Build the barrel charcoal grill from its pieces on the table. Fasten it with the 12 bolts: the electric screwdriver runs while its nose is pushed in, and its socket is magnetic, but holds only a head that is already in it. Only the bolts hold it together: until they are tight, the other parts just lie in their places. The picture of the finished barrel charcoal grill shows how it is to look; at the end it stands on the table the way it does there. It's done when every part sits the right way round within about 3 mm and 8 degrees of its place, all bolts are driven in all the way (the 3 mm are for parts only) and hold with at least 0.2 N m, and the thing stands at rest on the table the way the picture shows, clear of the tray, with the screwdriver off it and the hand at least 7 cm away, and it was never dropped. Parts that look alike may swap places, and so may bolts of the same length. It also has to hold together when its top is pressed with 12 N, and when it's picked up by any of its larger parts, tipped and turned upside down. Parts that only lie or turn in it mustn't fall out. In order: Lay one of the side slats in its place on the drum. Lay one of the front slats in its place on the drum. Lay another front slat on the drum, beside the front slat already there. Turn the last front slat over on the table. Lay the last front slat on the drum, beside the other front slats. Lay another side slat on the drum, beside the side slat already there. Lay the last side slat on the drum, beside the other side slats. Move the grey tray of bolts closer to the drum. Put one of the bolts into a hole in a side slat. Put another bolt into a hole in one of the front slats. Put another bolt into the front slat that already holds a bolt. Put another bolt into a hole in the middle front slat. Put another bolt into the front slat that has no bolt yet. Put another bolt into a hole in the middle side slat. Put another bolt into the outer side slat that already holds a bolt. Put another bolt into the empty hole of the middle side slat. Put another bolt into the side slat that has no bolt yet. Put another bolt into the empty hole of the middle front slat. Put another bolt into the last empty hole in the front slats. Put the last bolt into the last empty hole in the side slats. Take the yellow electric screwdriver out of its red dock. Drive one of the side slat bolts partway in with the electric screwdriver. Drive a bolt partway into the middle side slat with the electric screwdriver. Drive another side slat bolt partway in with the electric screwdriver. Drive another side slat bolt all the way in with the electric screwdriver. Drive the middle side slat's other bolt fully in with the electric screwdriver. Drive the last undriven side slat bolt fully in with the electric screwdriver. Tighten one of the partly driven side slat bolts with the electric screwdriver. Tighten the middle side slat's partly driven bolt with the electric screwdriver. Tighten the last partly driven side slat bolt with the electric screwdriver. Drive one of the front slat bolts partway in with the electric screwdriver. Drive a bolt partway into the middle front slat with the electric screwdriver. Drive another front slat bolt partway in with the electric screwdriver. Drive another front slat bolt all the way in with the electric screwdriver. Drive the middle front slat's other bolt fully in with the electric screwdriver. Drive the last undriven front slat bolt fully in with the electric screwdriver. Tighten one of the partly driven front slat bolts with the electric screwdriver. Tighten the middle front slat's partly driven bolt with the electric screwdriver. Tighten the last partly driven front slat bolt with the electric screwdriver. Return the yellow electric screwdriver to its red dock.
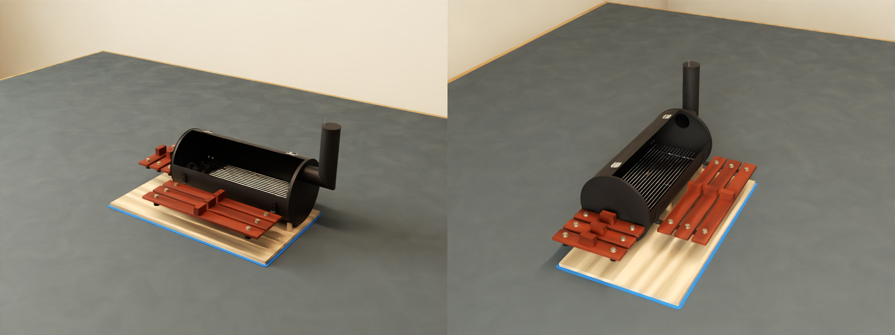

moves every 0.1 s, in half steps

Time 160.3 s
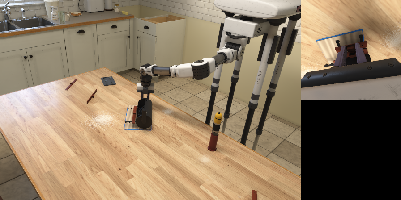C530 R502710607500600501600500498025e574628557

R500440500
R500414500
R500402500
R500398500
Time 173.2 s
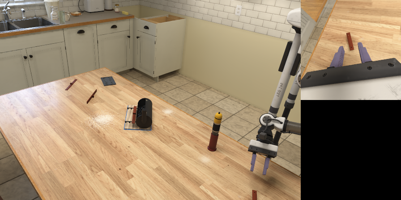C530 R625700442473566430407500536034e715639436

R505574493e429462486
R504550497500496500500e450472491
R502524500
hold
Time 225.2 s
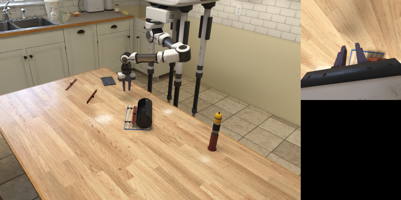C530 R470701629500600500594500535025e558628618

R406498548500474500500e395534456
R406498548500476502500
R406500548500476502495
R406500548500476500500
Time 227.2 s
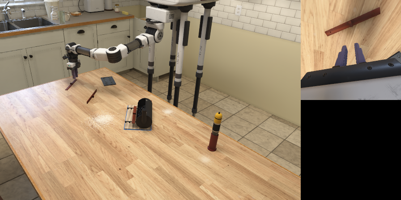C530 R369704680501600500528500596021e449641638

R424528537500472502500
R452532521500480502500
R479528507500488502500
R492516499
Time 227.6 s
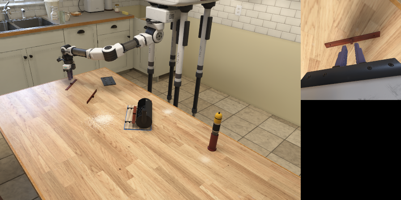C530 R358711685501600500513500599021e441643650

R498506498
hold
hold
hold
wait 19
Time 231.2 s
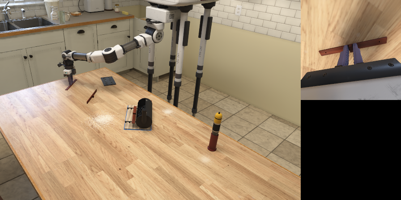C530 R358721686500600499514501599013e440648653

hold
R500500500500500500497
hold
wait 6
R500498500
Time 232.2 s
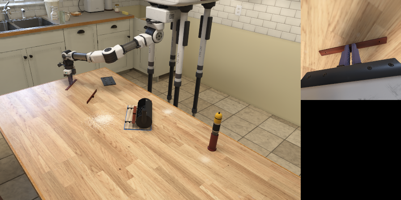C530 R358721686500600499514501599007e440648653

R500482500
R500464500
R500448500
R500442500
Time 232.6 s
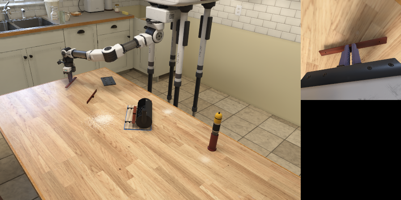C530 R358714686500600500514500599007e440645651

R500450500
R500470500
R500486500
hold
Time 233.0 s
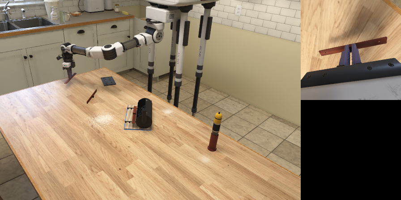C530 R358707686500600499514501599007e440641650

hold
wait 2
B497500500
B486500500
B470501499
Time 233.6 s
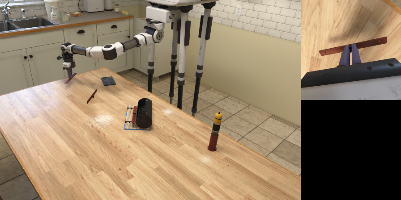C530 R359707687500600500514500599007e442641651

B457502498
B453502498
B458501499
B472501499
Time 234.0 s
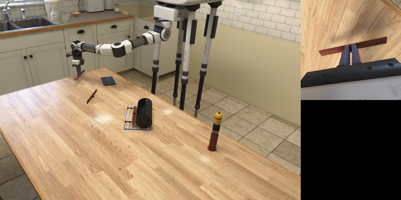C530 R373706700500600499514501599007e455641663

hold
hold
hold
hold
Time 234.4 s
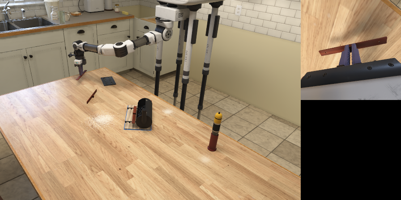C530 R375707702500600500514500599007e457641665

hold
hold
hold
R500500500
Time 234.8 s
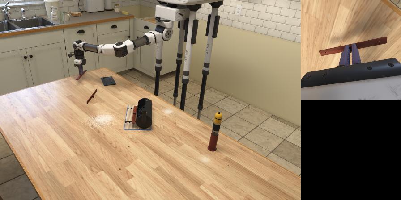C530 R375707702500600500514500599007e457641665

hold
hold
hold
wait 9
R500492500
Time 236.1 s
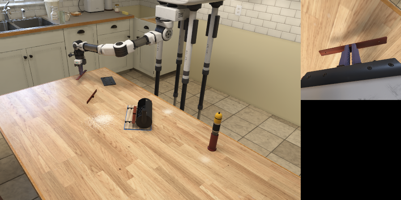C530 R375707702500600499514501599007e457641665

R502480498
R517472479
R538472454500498500500
R555478432500496500500
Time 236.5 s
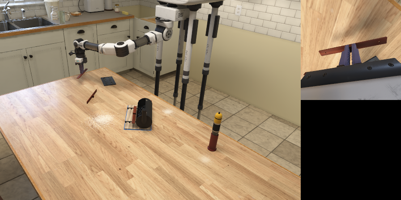C530 R379702698500600499514501599007e461639659

R561488421
R565496418500498498500
R565498418500498498500
R565498418
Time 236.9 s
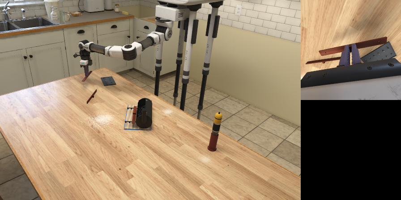C530 R392700681500600499512501599007e475639644

R565498416502498500500e577508445
R565498418502496500500
R565500420
R565500420500498498500
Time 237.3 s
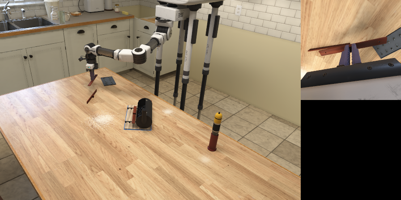C530 R407700663499600500510500600007e492640633

R565500418
R565500418500498498500
R565498418e577502475
R563498418500498500500
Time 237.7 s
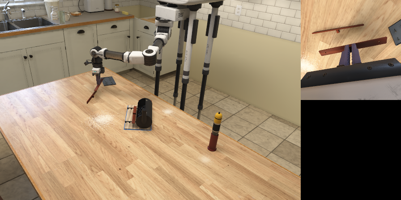C530 R421699646500600500509500600007e509640626

R563498416
R565500418500498500500
R567500418
R565500418500498498500
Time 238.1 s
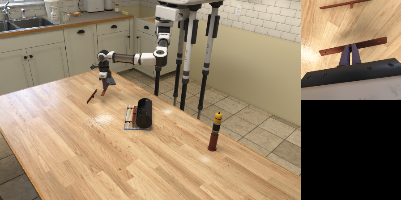C530 R435699629499600500507500600007e525639623

R565500416500496498500e562498497
R565502418
R565502418
R565502416500498500500
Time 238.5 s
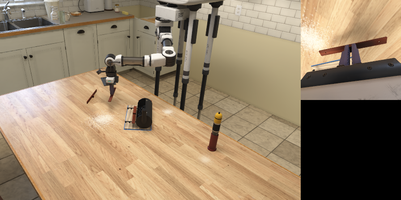C530 R449699611500600500506500600007e538638623

R565502418
R565500418498498500500
R565500418498496498500
R565502418e531500506
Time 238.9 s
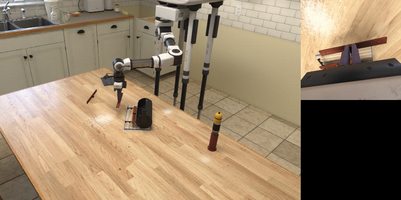C530 R463700593500600500504500600007e548636624

R565504418500498500500
R563508420
R560510423500496500500
R543520445
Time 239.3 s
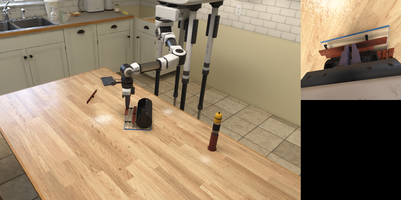C530 R477701577500600500502500600007e552636625

R520528473
R505522493
R502510500
hold
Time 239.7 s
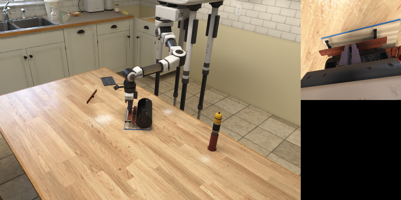C530 R479705573500600500501500600007e552638625

hold
hold
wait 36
R500502500
R500510500
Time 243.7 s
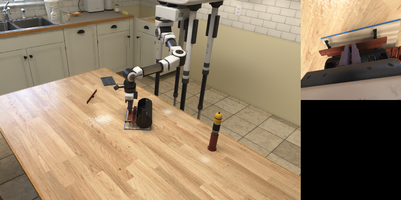C530 R480706573500600500501500600007e553638625

R502520500
R502524500
R502520500
R500514500
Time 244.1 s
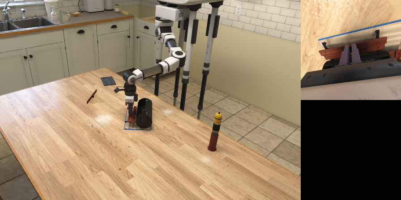C530 R480710573500600500501500600007e552640626

R500512500
R500510500
R500506500
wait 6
R500502500500500500508
hold
hold
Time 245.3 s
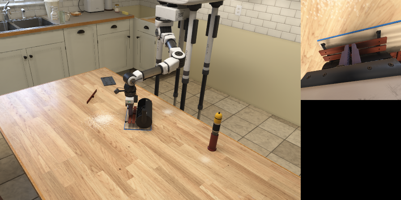C530 R480712573500600500501500600007e552641626

hold
hold
R500500500
hold
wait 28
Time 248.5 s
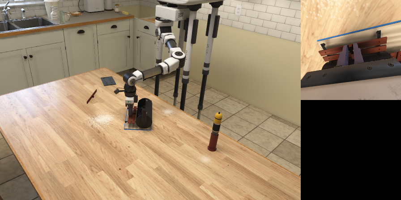C530 R480712573500600500501500600015e552641626

R500490500
R498480502
R486470516
R468464531500502500500
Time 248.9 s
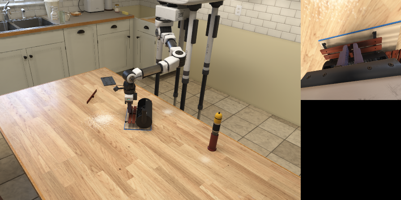C530 R478707575500600500501500600015e552639626

R448470550500504500500
R434484564500506500505
R427496571e467508495
R426498573500504500503
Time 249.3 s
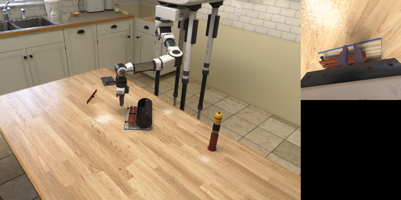C530 R464704589500600500505500600020e548638624

R425498571500504500500
R427498571500504500500
R427502571500504500500
R427502571500504500500
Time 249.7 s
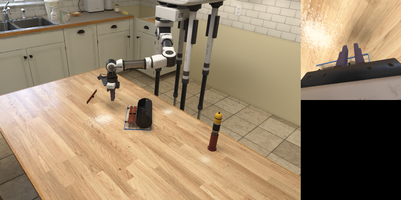C530 R448704604501600499508501600018e537639623

R426502573502504502500e442512502
R426502573502504502503
R428504573500504500500
R428504573500504500500
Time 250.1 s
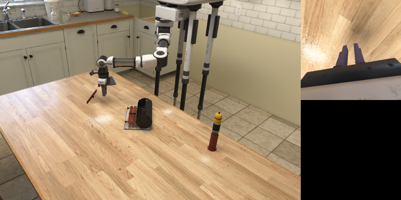C530 R432705619500600500511500599021e524640624

R427504571500504500500
R427504571500504500500
R429510569500506500500
R434518564e435516523
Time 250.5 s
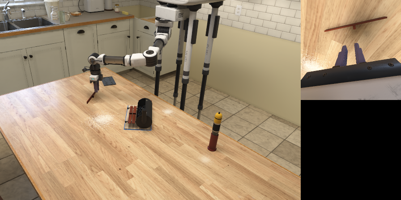C530 R418706632501600500514500599021e508641627

R452524545500504502500
R473526524
R491518507
hold
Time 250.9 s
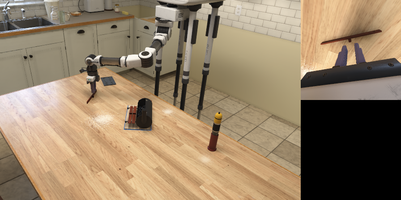C530 R411711639500600500515500599021e501644630

hold
R500500500
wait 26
R500512500
R500530498500502500500
R500540498
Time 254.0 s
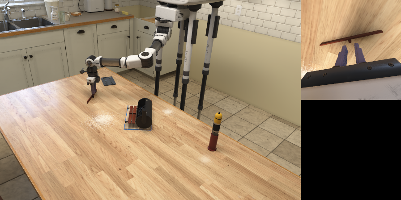C530 R412714639500600500516500599021e501645630

R500536500
R498524500
R494512501
R490504501
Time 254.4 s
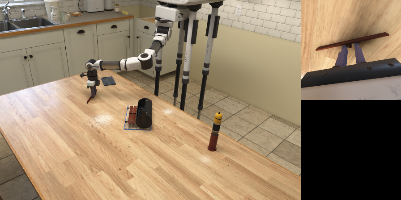C530 R411719639500600500516500599021e500648631

R488500502
R488500502
R488500502
R488500502
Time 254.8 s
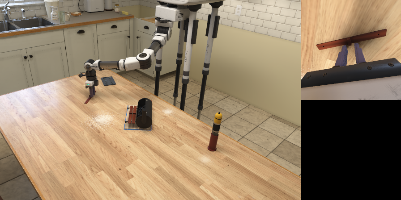C530 R409719639500600500516500599021e498647632

R490500501
R490500501
R488500504
R488500504
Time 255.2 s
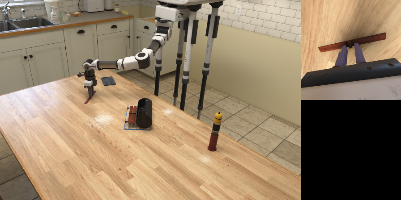C530 R406719639500600500516500599021e495647633

R490500501
R492500501
R494500501
hold
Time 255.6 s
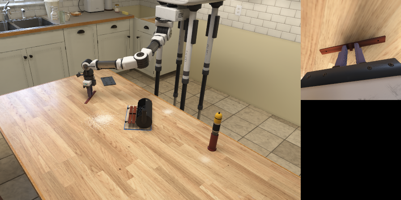C530 R404719640500600500516500599021e494647634

hold
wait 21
R500502500
R500506500
R500508500
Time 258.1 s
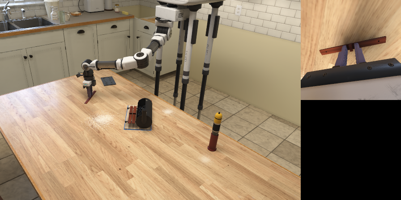C530 R404720640500600500516500599021e494647634

R500506500
R500504500
R500502500500500500492
hold
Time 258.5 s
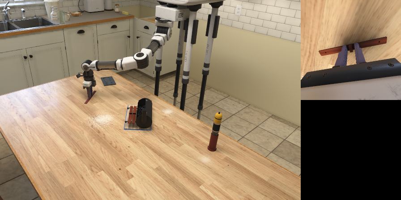C530 R404721640500600500516500599021e493648634

hold
hold
R500500500500500500493
R500500500500500500495
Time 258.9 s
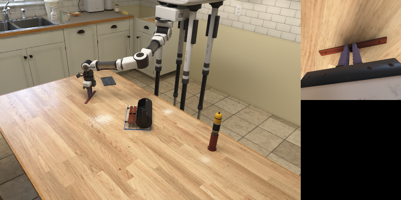C530 R404721640500600500516500599007e493648634

R500500500500500500496
hold
R500500500500500500497
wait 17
R500492500
R500480500
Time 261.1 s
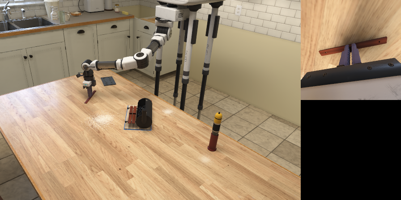C530 R404720640500600500516500599007e493648634

R505454493
R514426486
R533422465500498500500
R557440445500496498500
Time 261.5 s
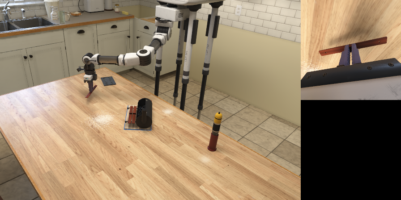C530 R409706634500600499515501599007e498641630

R573462431500494498500e573488471
R578476426502494500500
R580486424502496500500
R578492424500496500500
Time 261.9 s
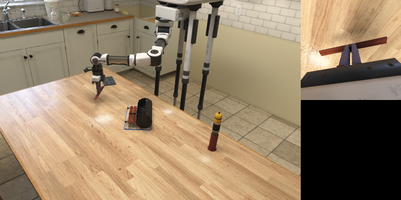C530 R426701619500600500512500599007e514639625

R578494424500496500500
R578496422500496498500
R578496422500496498500
R578498424500494500500
